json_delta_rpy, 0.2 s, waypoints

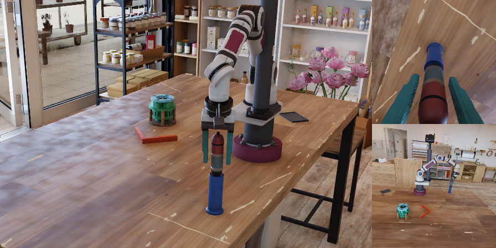R -61 442 154, 6 -16 -98, 92 38 -1, 48. Camera -580 1514 665, 47 -82 -33, -86 -51 3

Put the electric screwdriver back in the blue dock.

{"arm": {"position": {"x": -1.3, "y": 2.9, "z": 18.0}}}
